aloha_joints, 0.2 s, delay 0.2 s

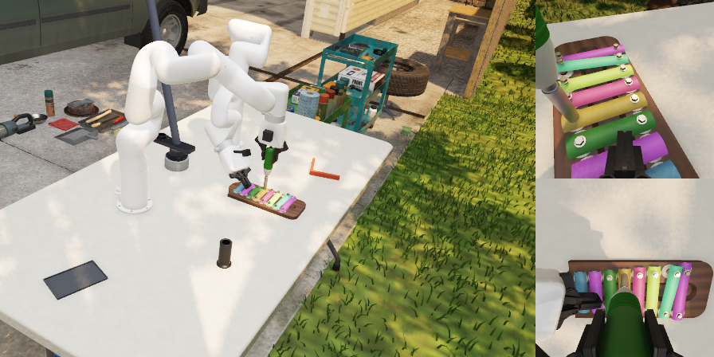R joints 12 10 37 116 -6 55 -41, 398 39 175, 0 3 -100, 100 4 0, 36. L joints 40 11 24 152 -122 48 159, 331 -3 49, 78 -26 -56, -31 -95 1, 0. Camera 1058 -1475 1010, -35 80 -49, 88 46 12
[0.702, 0.191, 0.417, 2.648, -2.125, 0.833, 2.770, 0.00, 0.211, 0.181, 0.641, 2.025, -0.106, 0.959, -0.708, 0.40]

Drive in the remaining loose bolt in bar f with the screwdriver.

[0.700, 0.201, 0.414, 2.649, -2.128, 0.831, 2.770, 0.01, 0.200, 0.153, 0.643, 2.023, -0.079, 0.974, -0.731, 0.29]
